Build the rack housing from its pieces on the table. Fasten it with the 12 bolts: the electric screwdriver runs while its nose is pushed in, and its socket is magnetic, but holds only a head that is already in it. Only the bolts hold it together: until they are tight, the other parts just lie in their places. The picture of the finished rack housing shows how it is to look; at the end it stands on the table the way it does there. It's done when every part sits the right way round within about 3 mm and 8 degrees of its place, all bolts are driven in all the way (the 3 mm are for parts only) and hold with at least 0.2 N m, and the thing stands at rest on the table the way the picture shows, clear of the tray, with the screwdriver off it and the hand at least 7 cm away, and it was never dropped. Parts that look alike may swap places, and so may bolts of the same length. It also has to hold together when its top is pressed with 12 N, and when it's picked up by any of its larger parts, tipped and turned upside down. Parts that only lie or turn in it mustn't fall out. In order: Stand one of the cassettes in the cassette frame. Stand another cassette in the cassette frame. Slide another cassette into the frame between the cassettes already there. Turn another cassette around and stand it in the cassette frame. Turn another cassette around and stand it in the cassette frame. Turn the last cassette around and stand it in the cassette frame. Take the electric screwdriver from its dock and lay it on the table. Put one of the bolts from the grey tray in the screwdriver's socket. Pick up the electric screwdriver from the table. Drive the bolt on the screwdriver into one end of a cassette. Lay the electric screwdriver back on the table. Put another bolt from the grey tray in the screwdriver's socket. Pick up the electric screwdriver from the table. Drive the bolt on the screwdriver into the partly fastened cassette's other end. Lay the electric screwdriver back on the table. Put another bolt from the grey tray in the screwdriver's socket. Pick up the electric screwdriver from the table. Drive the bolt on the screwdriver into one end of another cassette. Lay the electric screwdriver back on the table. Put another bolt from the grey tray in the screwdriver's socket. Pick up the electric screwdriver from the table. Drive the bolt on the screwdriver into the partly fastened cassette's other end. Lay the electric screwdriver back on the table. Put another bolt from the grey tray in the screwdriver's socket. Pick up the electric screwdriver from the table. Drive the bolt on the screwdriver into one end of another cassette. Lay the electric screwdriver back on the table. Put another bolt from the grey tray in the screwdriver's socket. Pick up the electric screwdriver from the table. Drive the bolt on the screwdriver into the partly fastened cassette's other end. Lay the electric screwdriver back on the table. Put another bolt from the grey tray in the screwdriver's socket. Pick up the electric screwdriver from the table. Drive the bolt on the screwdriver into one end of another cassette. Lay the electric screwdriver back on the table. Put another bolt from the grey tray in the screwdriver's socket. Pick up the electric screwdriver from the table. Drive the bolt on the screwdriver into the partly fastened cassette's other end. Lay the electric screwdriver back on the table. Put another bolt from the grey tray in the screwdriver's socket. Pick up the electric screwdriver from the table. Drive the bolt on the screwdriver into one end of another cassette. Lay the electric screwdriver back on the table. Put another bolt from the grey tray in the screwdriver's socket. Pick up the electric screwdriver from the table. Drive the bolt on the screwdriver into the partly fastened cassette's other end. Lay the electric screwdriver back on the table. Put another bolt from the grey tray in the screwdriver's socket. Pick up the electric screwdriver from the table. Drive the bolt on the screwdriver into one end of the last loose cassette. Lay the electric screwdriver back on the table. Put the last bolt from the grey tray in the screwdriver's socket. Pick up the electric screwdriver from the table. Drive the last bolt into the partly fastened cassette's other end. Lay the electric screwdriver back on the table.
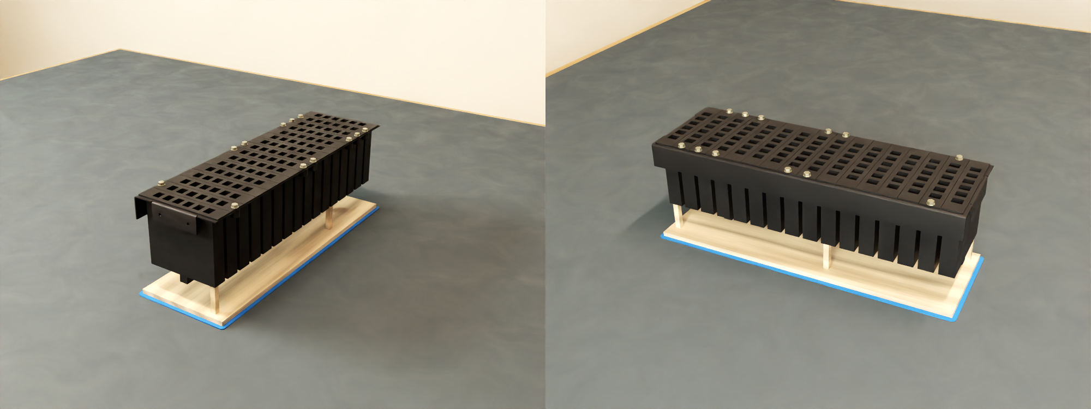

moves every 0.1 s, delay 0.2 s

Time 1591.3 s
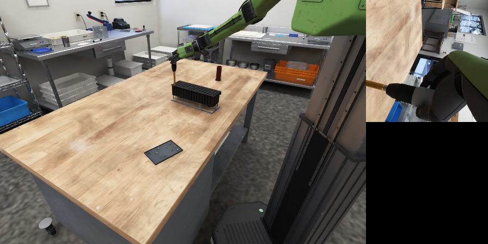C533 R486584550432550554437499422026t514525624i524566626m506565625r490543556e577518505

hold
hold
hold
Rt510537485m500486495
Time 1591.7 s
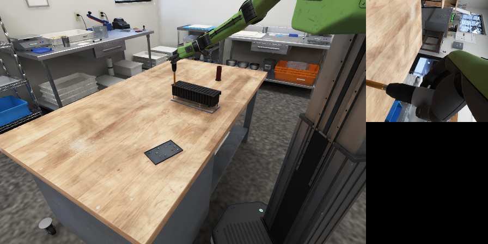C533 R486584551432549555437499422026t515525624i524566626m506565625r490543555e577518505

R501504501m500487495
hold
hold
hold
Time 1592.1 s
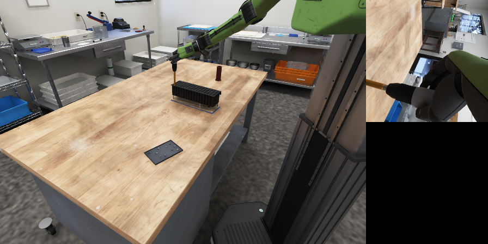C533 R486584551432549555437499422026t514523624i524565626m507563625r490543555e577518505

R501502500499500499500
R501500500499499499500
R501498500499498499500
R501498500499498500500
R501498500499498500500
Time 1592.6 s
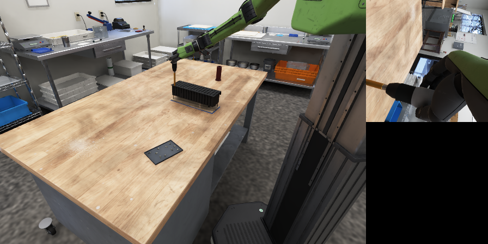C533 R486583551432549554437500422026t515524624i524565626m507563625r490543555e577518505

R501497499
R501495499500498499500
R500494499500498500500i496480493
R500492499499498500500m498487494
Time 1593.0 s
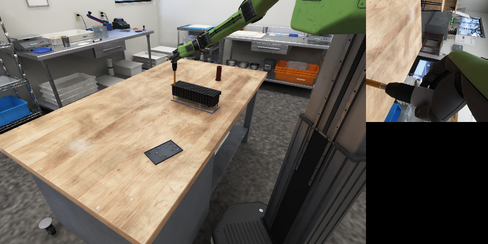C533 R486583551431550553439499421026t516524624i525566626m507564625r490543555e577517505

R501492498499498500500t506537485
R501492499500497500500
R500492500500497500500t503536485i497478492
R500491500500496500500t502536485m500488495
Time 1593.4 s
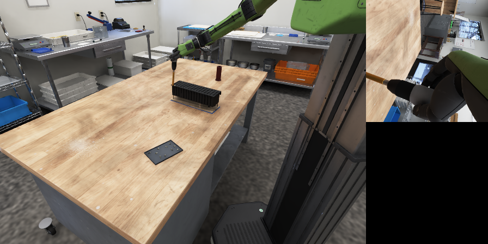C533 R487580551430550550442499419025t520525624i523567626m506563625r490543555e577515506

R501491500500496500500
R501493500t501536486
Rt500535486
hold
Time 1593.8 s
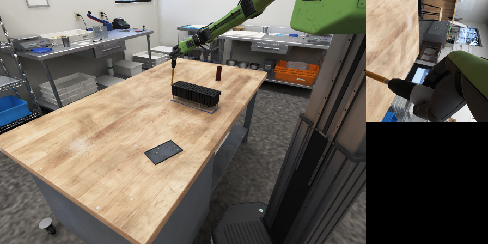C533 R486577551427550546446499416025t520525624i522568626m506563625r490543555e577512507

hold
Rt500535486
R500499499t499535486
hold
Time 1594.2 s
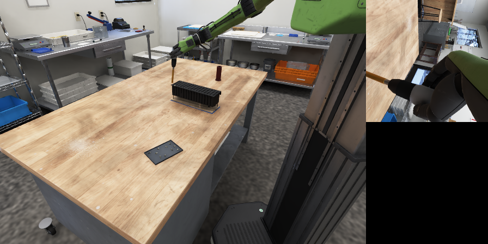C533 R486576551427550546447499415025t519525624i522568626m506563625r490543555e577511508

Ri499478493
Rt499535486
hold
Ri497479493
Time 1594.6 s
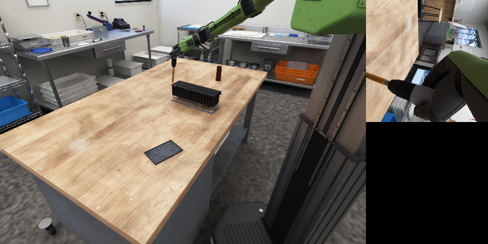C533 R486576551427550546447499415025t518525624i523567626m506563625r490543556e577512508

hold
hold
hold
Rt500536486
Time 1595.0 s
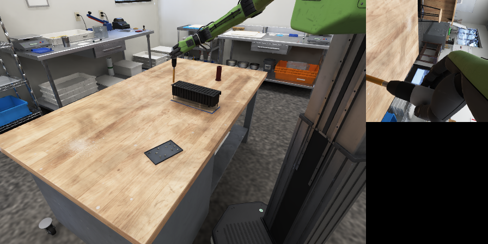C533 R486576551427550546447499415026t517524624i524567626m506563625r490543556e577511508

Rt499536486
hold
hold
Ri498480493
hold
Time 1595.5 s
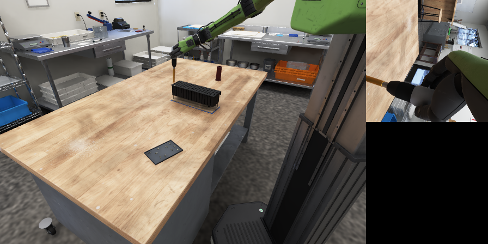C533 R486576551427550546447499415026t516524624i524566626m506563625r490543556e577512508

hold
Ri497481494
hold
hold
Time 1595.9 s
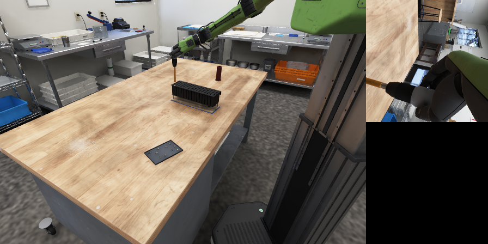C533 R486576551427550546447499415026t515524624i525566626m506563625r490543556e577512508

hold
Rt502537485
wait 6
Rt503537485
hold
hold
hold
Rm499488495
Ri496481493
hold
hold
hold
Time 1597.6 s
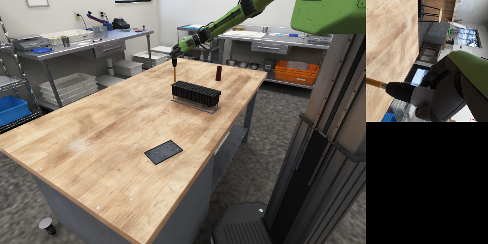C533 R486576551427550546447499415026t515524624i525566626m506563625r490543556e577512508

hold
R500497499499500500500t503533487i497483494m500490496
R501493499496499499500t502530489i498484495m500492497
R500497497491502498500t502528490i498485495m500493497
R498509493486509498500t501526492i498486496
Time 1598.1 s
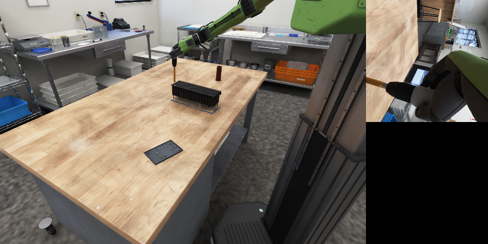C533 R486576551427551545447498415026t516524624i524566626m506563625r490543556e577511508

R497520488482514499500t501525492m500494498
R496526484481516500500i498487496
R496529481481517500500t501524493
R495530478481517500500
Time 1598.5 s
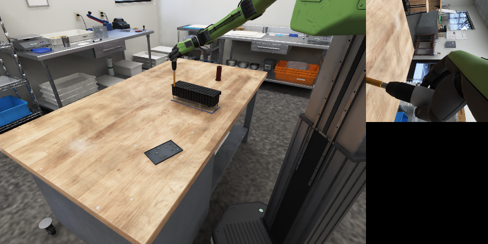C533 R486582547434562542435481426026t516524624i524566626m506564625r490543556e577514507

R493530475481516500500t501523493
R492530474481515499500i498488497m500495498
R490527472480515499500
R490526470480515499500
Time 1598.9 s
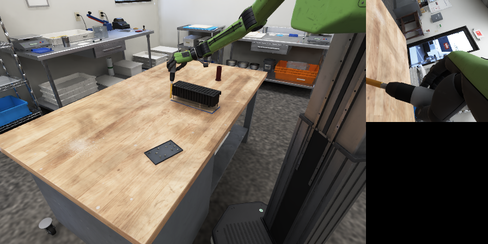C533 R484595537444574538420464453026t515523624i524566626m507564625r490543556e578525501

R490525467480515500500
R490525465480515500500
R489523463480515499500
R487521461480514499500
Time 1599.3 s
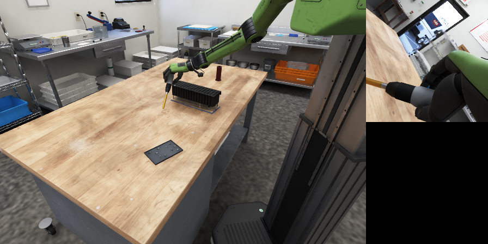C533 R479608524452584525412455484027t515524624i524566626m507564625r490543556e578535493

R485518458480514499500
R485517455479514499500
R485516453479513499500
R484514453480513498500
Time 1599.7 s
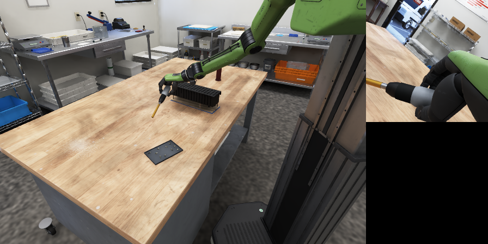C533 R473617506457590508412456517026t515524624i524566626m507564625r490543556e575545483

R483513453481513498500
R484514454481512497500
R488514458482511497500
R490512464485510497500
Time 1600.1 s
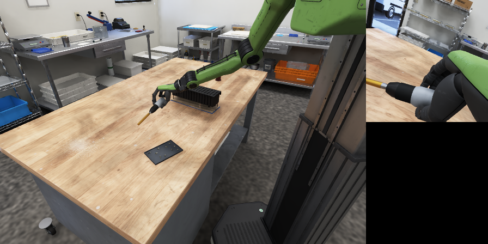C533 R466624485459591489417468546026t515524624i524566626m507564625r490543556e570553471

R493509472489507497500
R494506481492505498500m499494498
R497503489495503499500
R499501494
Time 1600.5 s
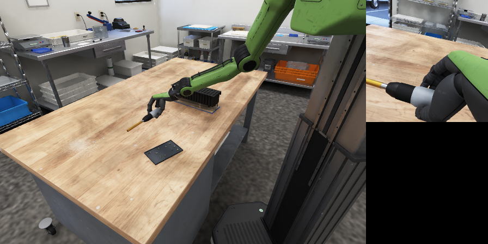C533 R461629471461589477423482562026t515524624i524566626m507564625r490543556e565557461

hold
hold
hold
R501500500
R501505500e500506500
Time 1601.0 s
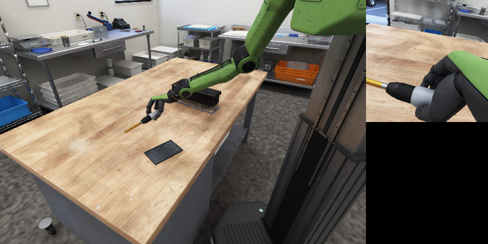C533 R460630469461588475424485564026t515524624i524566626m506564625r490543556e563558459

R500512499e500514500
R500517499e501519500
R500516500e501518500
R500509500
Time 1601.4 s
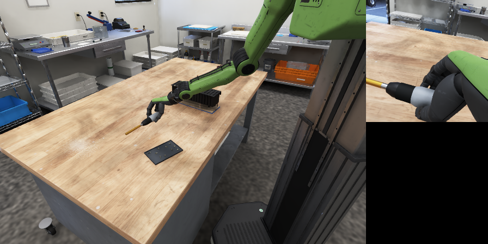C533 R461634469461588475424485564026t515524624i524566626m506564625r490543556e563560459

hold
R501499499
hold
hold
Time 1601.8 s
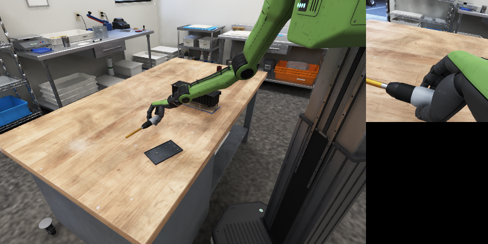C533 R460638469461588475424485564026t515524624i524566626m506564625r490543556e563565459

hold
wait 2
R500502500
R500506500
R500509499499500501500
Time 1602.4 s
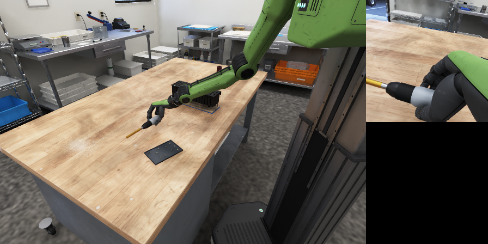C533 R461638469461588475424485564026t515524624i524566626m506564625r490543556e563565459

R500511499
R499512499
R499511499
R500509500
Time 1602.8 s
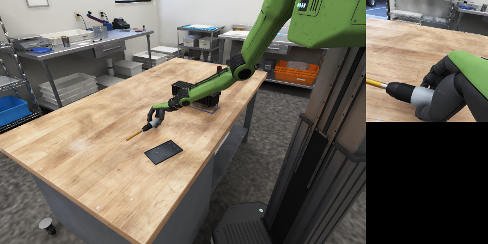C533 R460642469460588474424485564026t515524624i524566626m506564625r490543556e560565457

R500507500t502523494
R500505500e496502498
R500503499
hold
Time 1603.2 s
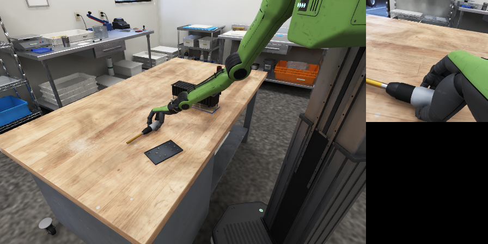C533 R460647469460588474424485564027t515524624i524566626m506564625r490543556e555564455

hold
hold
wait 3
Rt502517495i499491497m500496498
Rt500506499i500497499m500498499
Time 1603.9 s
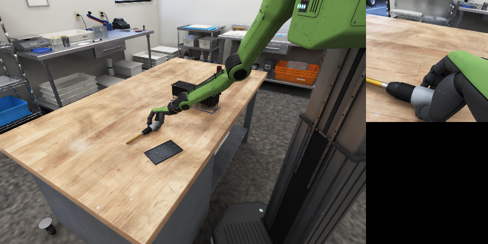C533 R460647469460588474424485564026t515524624i524566626m506564626r490543556e555565455

Rt500499500i500501500m500501500
Rt500497500i500502500m500502500
Rt500496500i500503500m500503500
R501501500t500495500i500503500m500504500
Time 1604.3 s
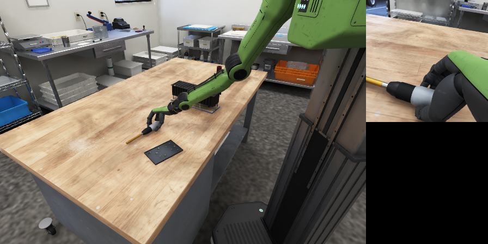C533 R460647469460588474424485564029t515523624i524569626m506566626r490543556e555565455

Rt499494500i500505499m500506499r500498505
Ri500502499
Rt499493501i500503500m500505500r500498510
R500501501t499493500i500502500r500499508
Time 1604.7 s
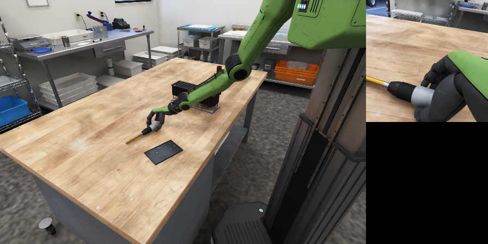C533 R460647469460588474424485564037t516520624i524573626m506571625r490542558e555565455

R500500501t499490500i500504500m500505500r500500509
R500499500t498490500i500504500r500500507
R500498500t499494500i500504500m500504500
R499495499t500502500i500503500m500503500
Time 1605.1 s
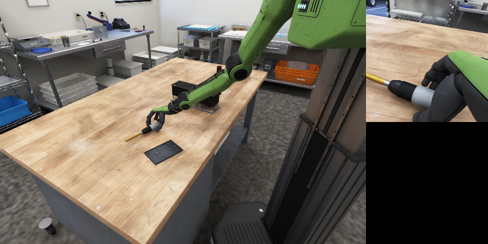C533 R460646469460588474424485564049t515512624i524576625m506576625r490540567e555565455

R498491499r500500503
R499485500
R500480501t500502500r500500497
R500477500r500500495
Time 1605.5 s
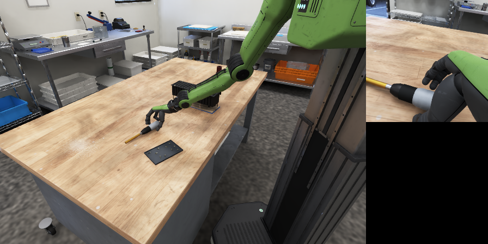C533 R460644469460588474424485564053t515512624i524580625m506580625r490540572e558565456

R500478499500501500500r500500495
R499486499
hold
hold
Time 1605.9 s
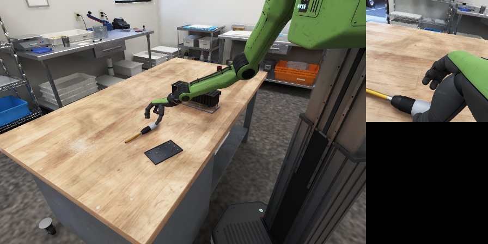C533 R460634469460588474425485564052t515513624i524580625m506580625r490540567e564565460

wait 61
Rt500499500i499503500m500498499
Rt500492501i497511501m499484491
Rt500483500i495519500m499469474
Rt500479499i494518499m500468457
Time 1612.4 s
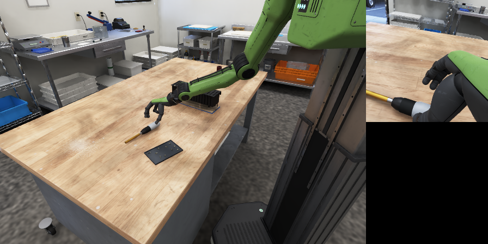C533 R460634469460588474425485564053t515512624i523582626m506578624r490540566e564565460

Rt500483498i494514497m501481465
Rm501495478
Rm501499492
Rm500500495
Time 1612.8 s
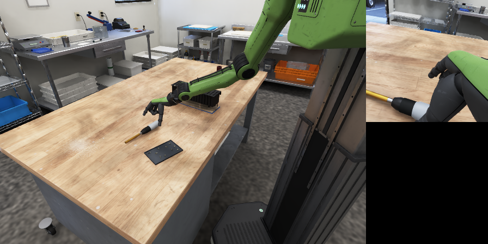C533 R460634469460588474425485564069t515490624i516604624m506543581r490540566e564565460

Rm500500498
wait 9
R503500502501500500500t501505501i500488502
R510500508503499499500t501511502i500482498
R519500514505498497500t500513501i500484496
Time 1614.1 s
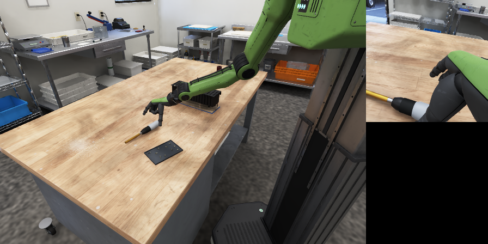C533 R460634469460588474425485564072t515488623i515606624m506543574r490540566e564565460

R530499520508496496500t500511498i500487486
R538498524509494495500t500510492i501489485
R542495523510493494500t500511486i501490489
R540493519510493494500t500511485i501490496
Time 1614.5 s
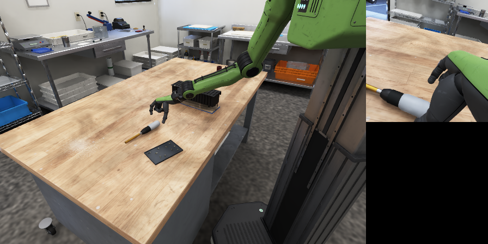C533 R468634475464591480422483561047t515502624i515584619m506543574r490540566e571564465

R535493514509493494500t501512489i501490499
R529494509507493495500t501512495i501488500
R522495506505495496500t501510498i501495500
R515497503503497497500t501509499i501495500
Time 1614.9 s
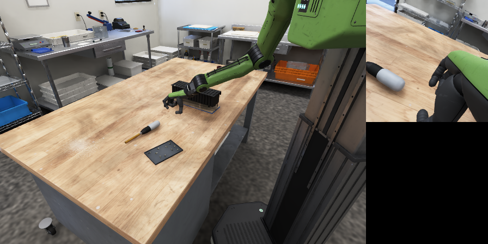C533 R485632483474596490415482550025t516516608i517570608m506543574r490540566e585558476

R507499501t501506500i501496500
R502500500500499500500t500507500
Rt500497500i500497499m500500499r500500499
Rt500500499i500495498m500500497r500500497
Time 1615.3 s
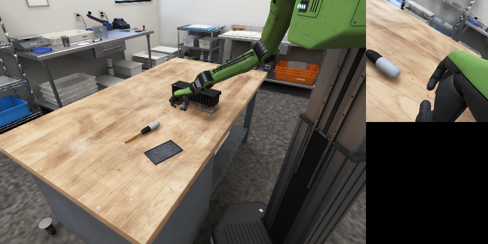C533 R492630485478597494412483544009t517529606i518562608m506543574r490540566e590555481

Rt501501498i501495497m500500497
R499500498i501496498m500500497r500500497 B500500505
R495500493501499500500t500504499m500500497r500500497 B500500517
R489500485501497501500m500500497r500500497 B500500532
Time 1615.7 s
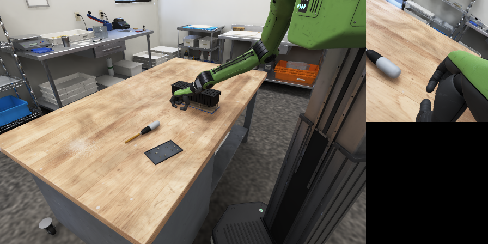C533 R492630485478597494412483544005t518530606i519557606m506543572r490540564e590554481

R485500477501496501500t500501501i499505503m500500502r500500504 B500500545
R484500474502496501500m500501504 B500500556
R486500474502496501500t500500501i499504502 B500500565
R490500477501496501500m500500502 B500500571
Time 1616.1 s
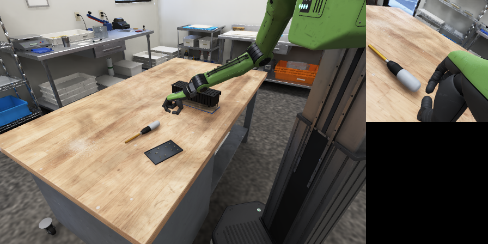C533 R481630470478597492407482533001t518534605i519556606m506543569r490540562e581558475

R493500482m500500502 B500500574
R496500488500498500500 B500500575
R499500494m500500501 B500500572
R501500501500500500500 B500500566
